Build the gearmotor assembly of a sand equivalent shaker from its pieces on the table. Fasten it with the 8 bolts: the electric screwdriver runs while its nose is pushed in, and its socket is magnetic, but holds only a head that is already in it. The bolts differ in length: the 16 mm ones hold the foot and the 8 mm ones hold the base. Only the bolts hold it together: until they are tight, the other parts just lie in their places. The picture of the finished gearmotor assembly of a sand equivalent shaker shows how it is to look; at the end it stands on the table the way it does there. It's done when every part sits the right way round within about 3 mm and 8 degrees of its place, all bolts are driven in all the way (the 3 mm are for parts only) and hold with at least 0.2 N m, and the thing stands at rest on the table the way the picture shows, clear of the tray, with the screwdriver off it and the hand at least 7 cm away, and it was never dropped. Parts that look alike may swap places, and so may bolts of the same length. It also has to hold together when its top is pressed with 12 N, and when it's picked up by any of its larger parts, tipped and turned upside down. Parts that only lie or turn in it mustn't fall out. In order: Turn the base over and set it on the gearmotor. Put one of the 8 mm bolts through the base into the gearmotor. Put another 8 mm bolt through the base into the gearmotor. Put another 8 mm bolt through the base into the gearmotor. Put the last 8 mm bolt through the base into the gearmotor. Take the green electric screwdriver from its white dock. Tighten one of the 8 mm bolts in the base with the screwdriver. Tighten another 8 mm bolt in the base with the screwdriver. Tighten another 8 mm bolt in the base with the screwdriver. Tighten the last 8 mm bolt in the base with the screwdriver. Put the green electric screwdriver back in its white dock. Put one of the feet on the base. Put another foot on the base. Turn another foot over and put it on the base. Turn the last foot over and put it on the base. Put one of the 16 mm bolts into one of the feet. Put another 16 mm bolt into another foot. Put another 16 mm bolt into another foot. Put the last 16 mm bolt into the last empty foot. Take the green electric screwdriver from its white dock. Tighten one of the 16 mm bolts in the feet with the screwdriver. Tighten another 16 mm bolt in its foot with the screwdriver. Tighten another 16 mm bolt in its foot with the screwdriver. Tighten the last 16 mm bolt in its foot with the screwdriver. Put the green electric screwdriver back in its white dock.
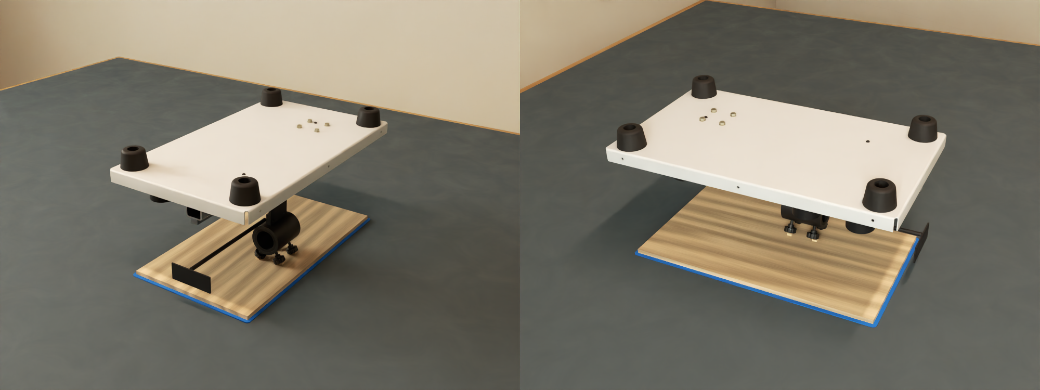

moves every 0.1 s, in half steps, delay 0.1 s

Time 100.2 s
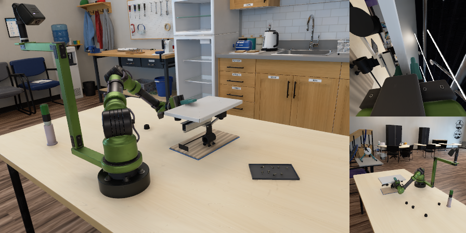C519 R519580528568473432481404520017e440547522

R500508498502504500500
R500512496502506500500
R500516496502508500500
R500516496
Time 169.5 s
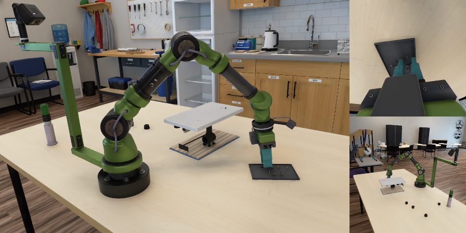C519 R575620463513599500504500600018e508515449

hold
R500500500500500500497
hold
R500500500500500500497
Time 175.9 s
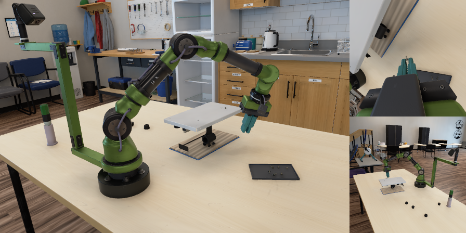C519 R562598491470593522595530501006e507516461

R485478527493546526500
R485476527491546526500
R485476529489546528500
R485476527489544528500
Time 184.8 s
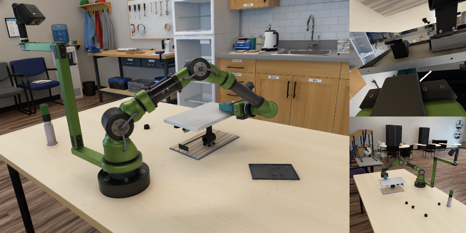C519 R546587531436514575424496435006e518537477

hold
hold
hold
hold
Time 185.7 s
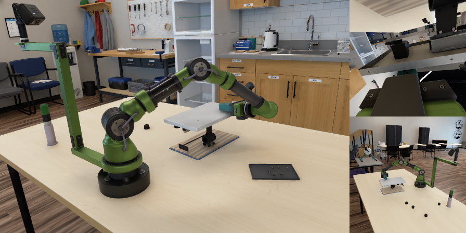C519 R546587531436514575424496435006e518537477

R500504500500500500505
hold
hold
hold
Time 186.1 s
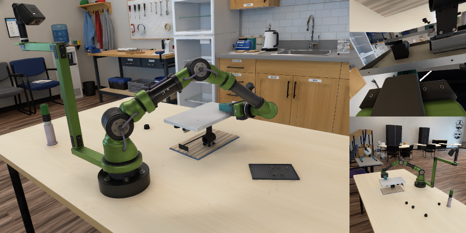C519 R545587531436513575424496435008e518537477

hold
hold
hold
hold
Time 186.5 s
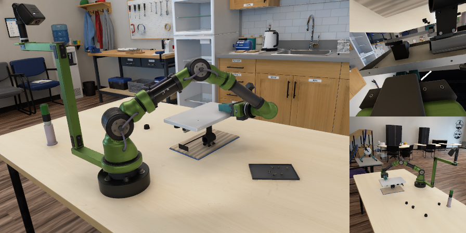C519 R546587531436513575424496435011e518537477

hold
hold
hold
hold
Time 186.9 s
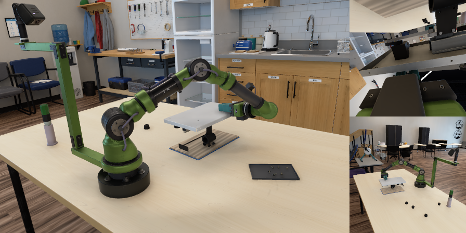C519 R546587531436513575424496435011e518537477

hold
hold
hold
hold
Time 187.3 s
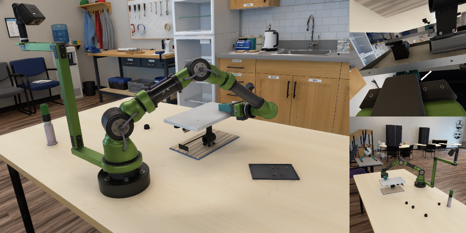C519 R546587531436513575424496435011e518537477

hold
hold
hold
hold
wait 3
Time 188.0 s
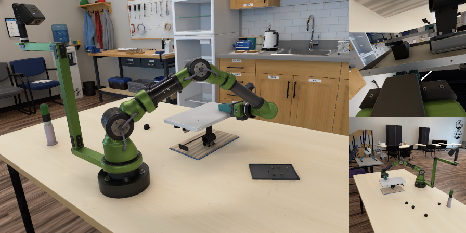C519 R546587531436513575424496435011e518537477

hold
hold
hold
hold
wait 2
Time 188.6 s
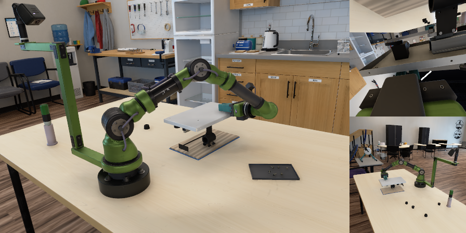C519 R546587531436513575424496435011e518537477

hold
hold
hold
hold
hold
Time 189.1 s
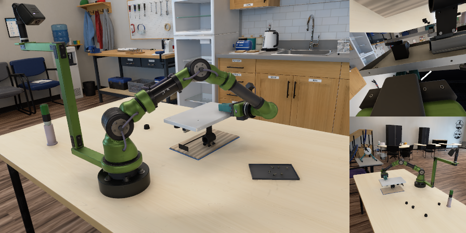C519 R546587531436513575424496435011e518537477

hold
hold
hold
hold
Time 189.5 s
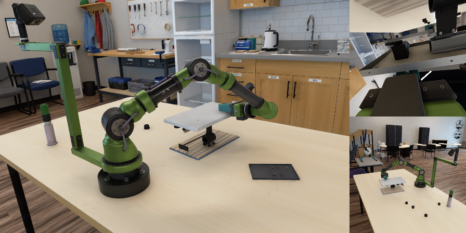C519 R546587531436513575424496435011e518537477

hold
hold
hold
hold
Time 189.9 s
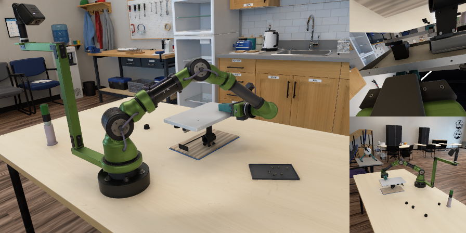C519 R546587531436513575424496435011e518537477

hold
hold
hold
hold
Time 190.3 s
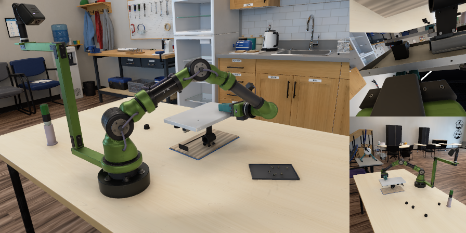C519 R546587531436513575424496435011e518537477

hold
hold
hold
hold
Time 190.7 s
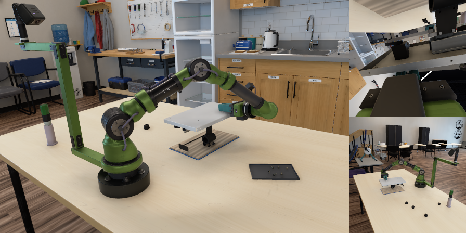C519 R546587531436513575424496435011e518537477

hold
hold
hold
R500496500
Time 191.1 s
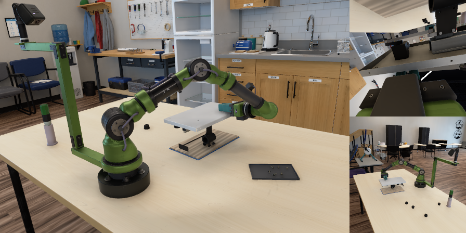C519 R546587531436513575424496435011e518537477

R500486500
R500472496500498498500
R497460484496494494500
R497460466494486488500
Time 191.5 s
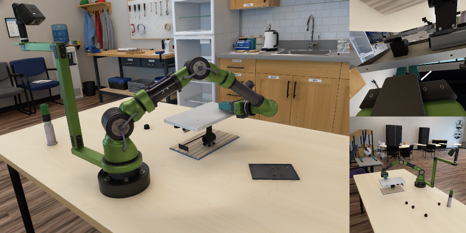C519 R545583530435515574425497434011e516534475

R494474438489476478500
R491492420487466470504
R493508416487462466500
R495520416489460466500
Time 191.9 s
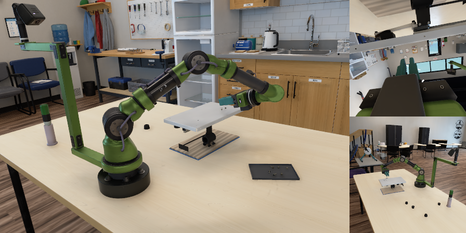C519 R544579513425536555442504419011e516529466

R497526418491458468500
R501528424493456470505
R503530428493456470500
R505532432495456470500
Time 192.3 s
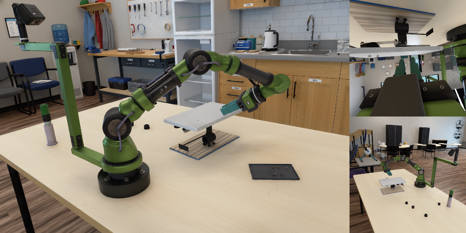C519 R544585498422555532468509406017e517528461

R508532436495456472500
R510534438493454474504
R514532441493452476500
R518532445493452480500
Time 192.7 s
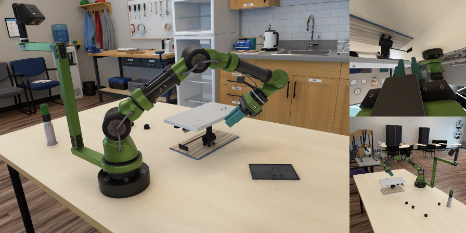C519 R546592484430571503504508400021e515525461

R520532445491452484500
R522530447489450486504
R528526449488448490500
R532524453484450497500
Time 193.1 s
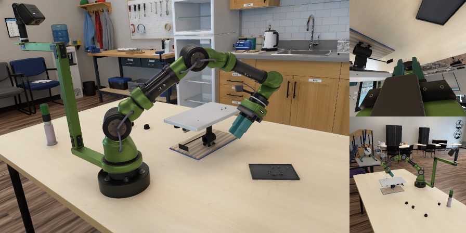C519 R551599472443578474541500409025e515525464

R536522457482452503500
R540520456480452509500
R545520460478454513500
R547520464477458517505
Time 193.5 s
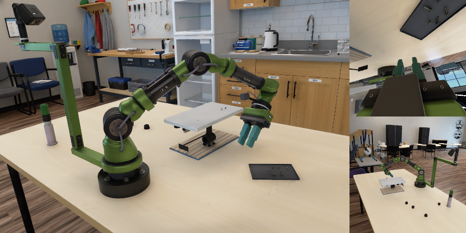C519 R560604463456571445571491431025e518533471

R551520466475460523500
R551524468475464527500
R547534474477470527500
R539538481481478521500
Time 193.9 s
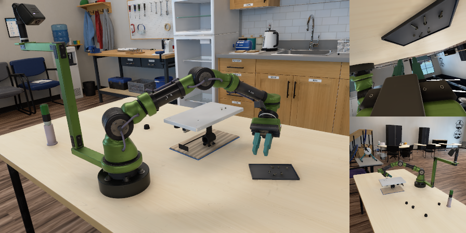C519 R570609456464551422589495455030e523552479

R524538489488488512500
R510532496496494506500
R504524500
R502514500
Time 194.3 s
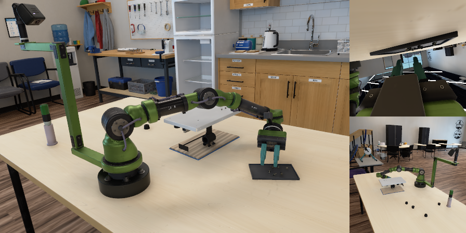C519 R575617453467542416593500463030e524564480

R500506500500500498503
R500502500
hold
hold
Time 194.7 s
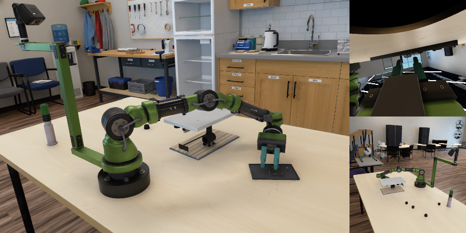C519 R575618453467542416593500464033e524564480

R500500500500500500497
hold
hold
hold
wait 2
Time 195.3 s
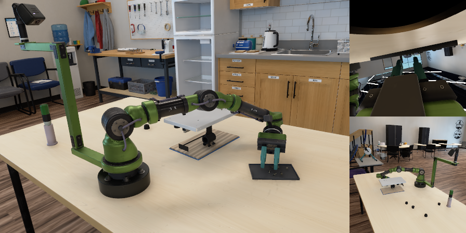C519 R575618453467542416593500464030e524564480

hold
hold
hold
R500500500500500500503
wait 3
R500500500500500500497
hold
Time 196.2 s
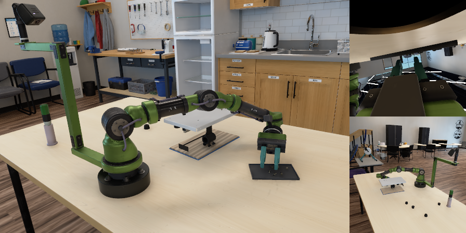C519 R575618453467542416593500464033e524564480

hold
R500500500500500500497
hold
hold
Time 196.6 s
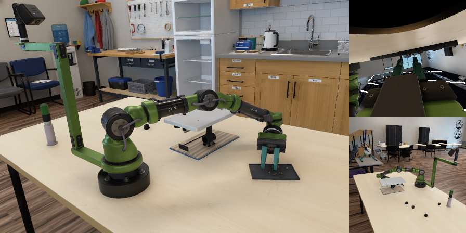C519 R575618453467542416593500464028e524564480

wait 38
R500500500500500500497
hold
hold
hold
hold
R500500500500500500497
hold
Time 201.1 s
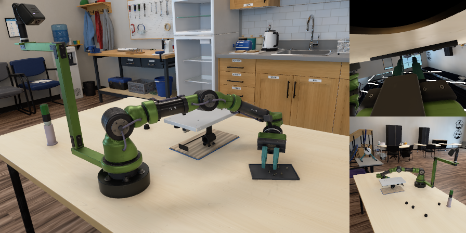C519 R575618453467542416593500464022e524564480

R500500500500500500497
hold
R500500500500500500497
hold
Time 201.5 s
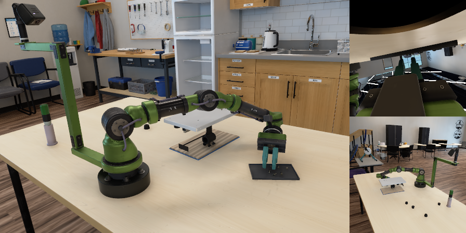C519 R575618453467542416593500464016e524564480

R500500500500500500497
hold
hold
R500502498500508502500
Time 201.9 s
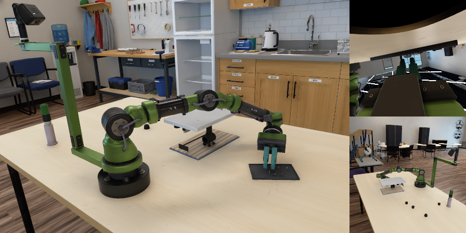C519 R575618453467542416593500464013e524564480

R500502498500520502500
R500506502500516500500
R500510506502504498503
Re502522492
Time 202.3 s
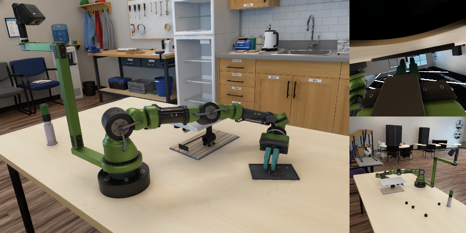C519 R575619454460543419589500455013e525576478

Re502518494
R500500500500502500497e500518494
hold
hold
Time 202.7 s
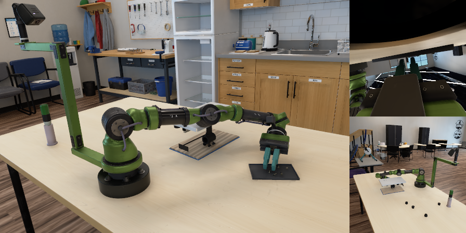C519 R575619454459543420589500455016e525578477

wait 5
R500500500500500500503
hold
hold
hold
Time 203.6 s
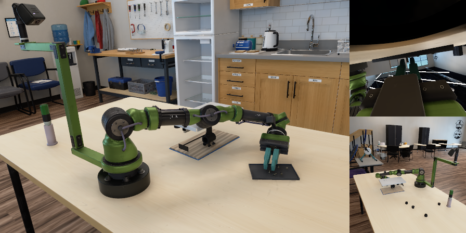C519 R575619454459543420589500455015e525578477

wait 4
R500500500500500500503
hold
hold
hold
R500500500500500500497
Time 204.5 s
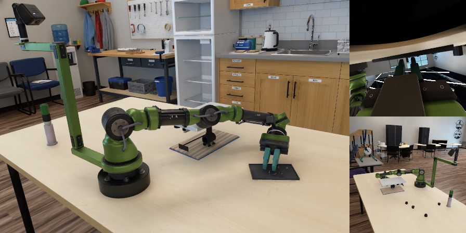C519 R575619454459543420589500455019e525578477

hold
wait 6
R500500500500500500503
hold
hold
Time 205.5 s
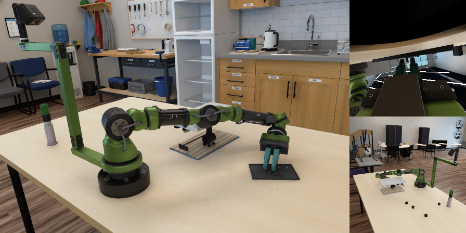C519 R575619454459543420589500455015e525578477

hold
R500500500500500500497
hold
hold
hold
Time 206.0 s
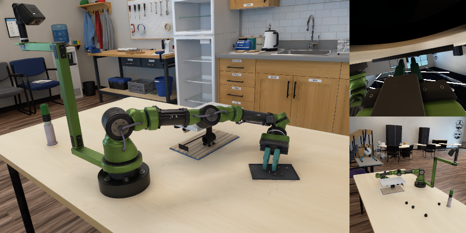C519 R575619454459543420589500455015e525578477

hold
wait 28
R500496500
R500490500
R500478500
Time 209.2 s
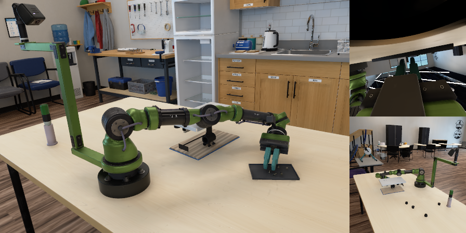C519 R575618454459543420589500454014e525577477

R500462500
R500448500
R500440500
R500446500
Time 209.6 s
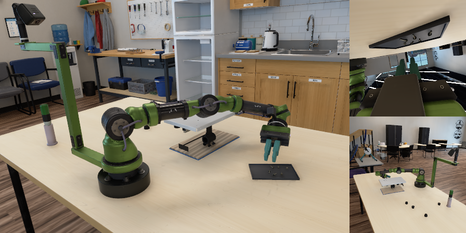C519 R575608454459543420589500455014e525567479

R498460500
R498478500
R500492500
hold
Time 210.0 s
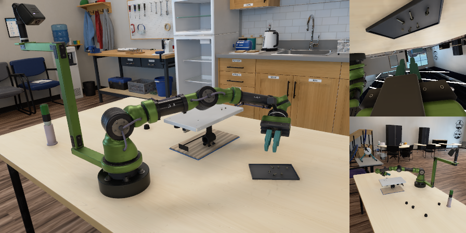C519 R575602454459543420589500455014e524563480

hold
hold
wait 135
R500498496
R496494490504500502500
